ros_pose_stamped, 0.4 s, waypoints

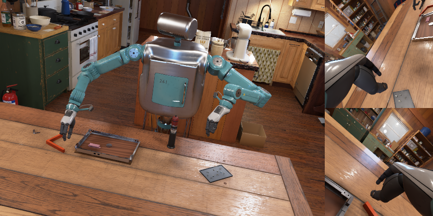R 538 -447 98, 28 3 -96, 96 -5 28, 12, tips 15 27 124, 15 66 125, 6 43 74. L 471 256 244, 0 0 -100, -86 51 0, 15, tips 15 -26 125, 15 -68 125, 6 -43 74. Base. Camera 1666 135 911, -89 -10 -44, -16 98 12
right_pose: {position: {x: 0.5384, y: -0.4465, z: 0.0983}, orientation: {x: 0.717, y: 0.683, z: 0.111, w: 0.088}}
right_gripper: {position: 0.0123}
right_thumb: {thumb_x: 0.0152, thumb_y: 0.0275, thumb_z: 0.1241}
right_index: {index_x: 0.0150, index_y: 0.0661, index_z: 0.1254}
right_middle: {middle_x: 0.0064, middle_y: 0.0434, middle_z: 0.0744}
left_pose: {position: {x: 0.4711, y: 0.2558, z: 0.2442}, orientation: {x: 0.497, y: -0.868, z: -0.002, w: 0.000}}
left_gripper: {position: 0.0147}
left_thumb: {thumb_x: 0.0149, thumb_y: -0.0259, thumb_z: 0.1245}
left_index: {index_x: 0.0150, index_y: -0.0677, index_z: 0.1251}
left_middle: {middle_x: 0.0060, middle_y: -0.0434, middle_z: 0.0740}
base: {forward: 0.0000, left: 0.0000, turn_left: 0.000}

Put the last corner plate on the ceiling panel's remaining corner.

right_pose: {position: {x: 0.4874, y: -0.5760, z: 0.0926}, orientation: {x: 0.866, y: 0.492, z: 0.079, w: 0.040}}
right_gripper: {position: 0.0120}
right_thumb: {thumb_x: 0.0151, thumb_y: 0.0278, thumb_z: 0.1241}
right_index: {index_x: 0.0145, index_y: 0.0663, index_z: 0.1254}
right_middle: {middle_x: 0.0063, middle_y: 0.0435, middle_z: 0.0746}
left_pose: {position: {x: 0.4710, y: 0.2558, z: 0.2441}, orientation: {x: 0.497, y: -0.868, z: -0.002, w: 0.000}}
left_gripper: {position: 0.0153}
left_thumb: {thumb_x: 0.0148, thumb_y: -0.0267, thumb_z: 0.1245}
left_index: {index_x: 0.0150, index_y: -0.0667, index_z: 0.1251}
